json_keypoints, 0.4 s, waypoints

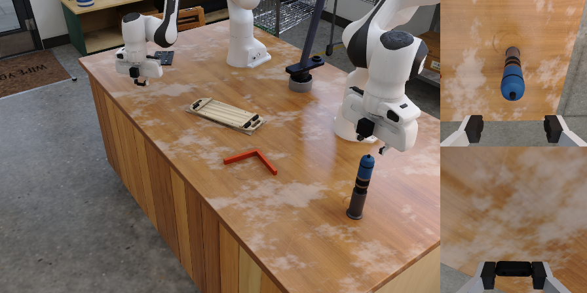R 590 -350 57, 0 0 -100, -64 77 0, 36. L 381 660 263, 0 1 -100, 1 100 1, 62. Camera 1173 1179 917, -43 -67 -60, -84 55 -2
{"right": {"points": [590.1, -350.2, 177.2, 608.1, -371.8, 57.3, 572.5, -328.9, 57.2]}, "left": {"points": [381.1, 659.4, 383.1, 380.9, 701.3, 263.4, 380.4, 619.3, 262.8]}}

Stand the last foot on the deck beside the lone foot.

{"right": {"points": [528.3, -223.1, 185.3, 537.2, -227.0, 65.3, 519.0, -218.2, 65.3]}, "left": {"points": [381.4, 659.0, 383.1, 381.2, 701.2, 263.5, 380.4, 619.2, 262.7]}}
